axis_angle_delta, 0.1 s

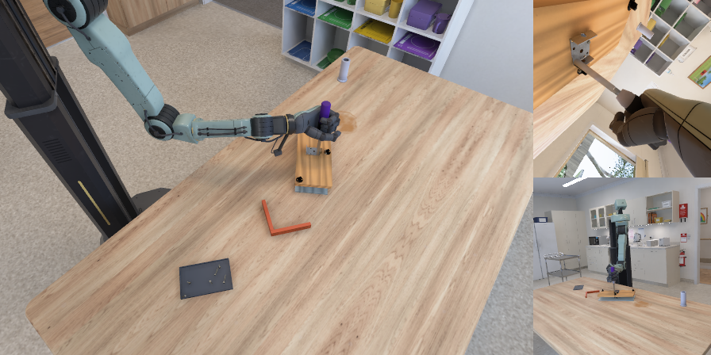R 727 -331 198, 69 -72 -5, 72 69 -5, 0, tips 44 76 123, 27 49 77, 7 48 77, -13 45 71. Base. Camera 229 -986 945, 21 59 -78, 94 -34 0

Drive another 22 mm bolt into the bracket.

position: 0.1 0.1 -0.3; rotation: -0.94 -0.35 0.02 0.9; thumb: 0.0 0.1 -0.1; index: 0.1 0.7 -0.7; middle: -0.1 0.8 -0.4; ring: 0.0 0.2 -0.2
